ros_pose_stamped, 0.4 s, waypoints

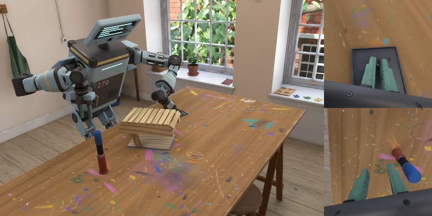R 424 -428 280, 0 0 -100, 91 41 0, 35. L 445 315 19, 38 60 -71, 85 -53 0, 10. Base. Camera 1550 -1178 868, -59 70 -40, 78 62 -6
right_pose: {position: {x: 0.4240, y: -0.4279, z: 0.2796}, orientation: {x: -0.543, y: -0.840, z: 0.000, w: 0.001}}
right_gripper: {position: 0.0350}
left_pose: {position: {x: 0.4454, y: 0.3146, z: 0.0194}, orientation: {x: -0.808, y: -0.446, z: -0.335, w: 0.187}}
left_gripper: {position: 0.0100}
base: {forward: 0.0000, left: 0.0000, turn_left: 0.000}

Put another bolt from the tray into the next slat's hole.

right_pose: {position: {x: 0.4243, y: -0.4281, z: 0.2796}, orientation: {x: -0.543, y: -0.840, z: 0.000, w: 0.001}}
left_pose: {position: {x: 0.4458, y: 0.3147, z: 0.0186}, orientation: {x: -0.809, y: -0.446, z: -0.335, w: 0.187}}
left_gripper: {position: 0.0001}
base: {forward: 0.0002, left: 0.0001, turn_left: 0.000}
